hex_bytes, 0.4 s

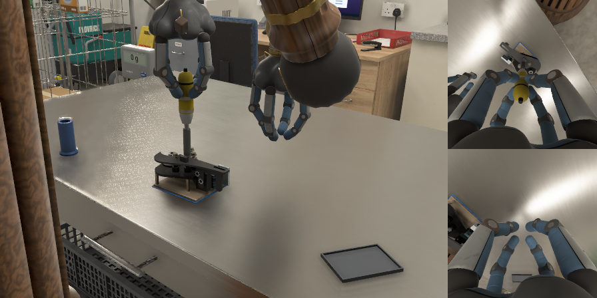R 131 381 1061, 0 100 -1, 88 0 -47, 28, tips 0 -24 179, 23 0 179, 0 23 179, -24 0 179. L -78 256 969, 3 100 1, -64 3 -77, 25, tips 0 21 177, 23 1 178, 0 -23 177, -21 1 178. Base. Camera 488, 0 37 93, 100 -1 0

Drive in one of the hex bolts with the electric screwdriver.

800800800800800800DC08008008008008008008008008008008008008017FE844800800800F2780D801800800800800800800800800800800800800800
